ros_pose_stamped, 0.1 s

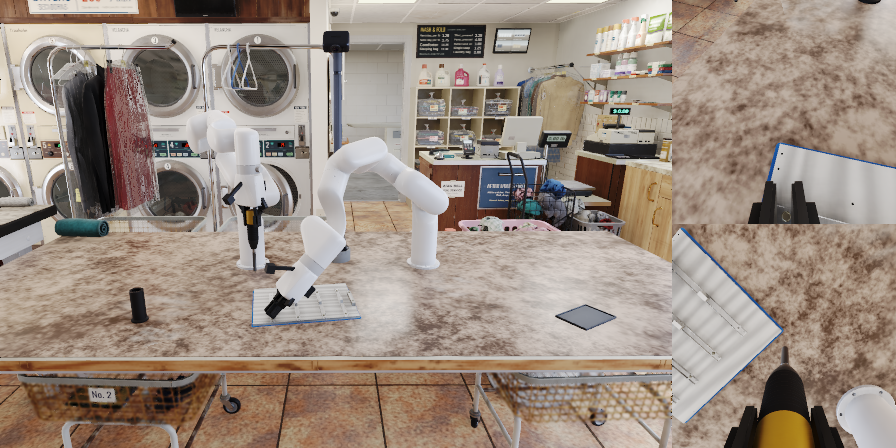R 295 -279 247, 0 2 -100, -57 -82 -1, 35. L 528 -185 44, 26 -66 -71, -93 -37 1, 10. Camera 1715 -6 627, -96 0 -27, 0 100 0
right_pose: {position: {x: 0.2946, y: -0.2786, z: 0.2471}, orientation: {x: -0.954, y: 0.300, z: 0.002, w: 0.007}}
right_gripper: {position: 0.0352}
left_pose: {position: {x: 0.5280, y: -0.1846, z: 0.0444}, orientation: {x: 0.766, y: -0.517, z: 0.315, w: 0.216}}
left_gripper: {position: 0.0100}

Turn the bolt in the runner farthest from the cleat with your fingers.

right_pose: {position: {x: 0.2946, y: -0.2787, z: 0.2483}, orientation: {x: -0.954, y: 0.300, z: 0.002, w: 0.007}}
right_gripper: {position: 0.0000}
left_pose: {position: {x: 0.5262, y: -0.1863, z: 0.0434}, orientation: {x: 0.799, y: -0.464, z: 0.332, w: 0.191}}
